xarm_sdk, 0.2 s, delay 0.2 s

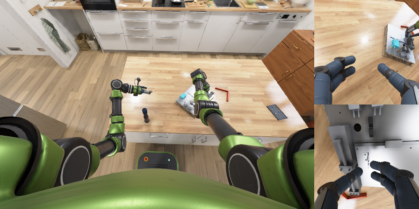R 666 -385 99, 7 -26 -96, 68 72 -15, 14, tips 0 -16 146, 12 15 147, -12 15 147. L 601 95 222, 50 -56 -66, -55 -79 26, 42, tips 0 30 146, 12 -29 146, -12 -29 147. Base. Camera 102 2 876, 50 2 -87, 4 -100 0
right.set_servo_cartesian([665.9, -385.4, 99.0, -171.1, 13.1, 138.9])
right.set_gripper_position(93)
right.move_thumb(0.0, -16.1, 145.5)
right.move_index(11.5, 14.8, 146.5)
right.move_middle(-11.5, 14.6, 146.5)
left.set_servo_cartesian([600.9, 94.8, 221.7, 158.5, -45.1, -19.4])
left.set_gripper_position(282)
left.move_thumb(0.0, 30.0, 145.7)
left.move_index(11.5, -29.3, 146.3)
left.move_middle(-11.5, -28.8, 146.7)
base.move(0.0, 0.0, 0.0)

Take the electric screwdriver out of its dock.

right.set_servo_cartesian([664.4, -386.9, 120.6, -171.0, 13.1, 138.6])
right.set_gripper_position(94)
right.move_thumb(0.0, -16.2, 145.5)
right.move_index(11.5, 15.0, 146.5)
right.move_middle(-11.5, 14.7, 146.5)
left.set_servo_cartesian([569.4, 125.4, 228.5, 159.8, -33.3, -7.6])
left.set_gripper_position(417)
left.move_thumb(0.0, 39.9, 145.7)
left.move_index(11.5, -39.1, 146.3)
left.move_middle(-11.5, -38.8, 146.7)
base.move(0.0, -0.1, 0.0)
